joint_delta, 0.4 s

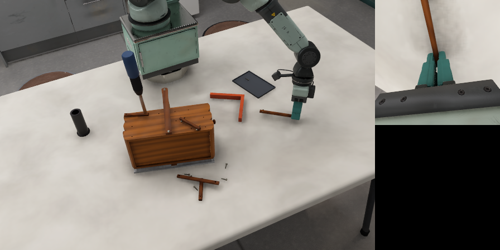R joints -33 72 11 67 -37 44 13, 514 308 27, 19 -16 -97, -74 62 -25, 8. Camera 1240 -337 920, -67 22 -70, 39 92 -8

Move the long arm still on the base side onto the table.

R499510498494499496501496
